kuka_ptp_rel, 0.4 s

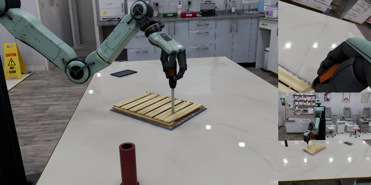R joints -4 42 95 -20 -104 25, 757 -1 175, 0 2 -100, 86 -51 -1, 19, tips 20 37 148, 31 74 150, 8 78 149, -13 51 67. Torso joints 510. Base. Camera 870 -999 445, -23 92 -32, 97 22 -5

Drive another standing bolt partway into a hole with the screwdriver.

PTP_REL {A1 0.10, A2 -0.01, A3 -0.04, A4 0.06, A5 0.07, A6 -0.05}
GRIP(4.2)
